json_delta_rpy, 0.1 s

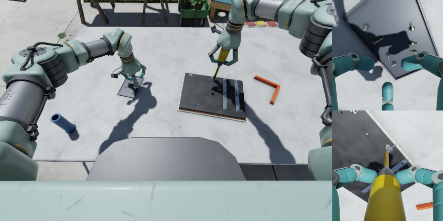R 641 -259 907, -3 -2 -100, 12 -99 2, 28, tips 0 -25 132, 18 10 132, -17 10 132. L 628 155 793, 7 -8 -99, 28 96 -6, 43, tips 0 30 133, 26 -15 133, -26 -15 133. Base. Head 0 59. Camera 97 -1 1368, 52 0 -86, 0 -100 0

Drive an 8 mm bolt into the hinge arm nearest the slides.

{"right": {"grip": 0.09}}
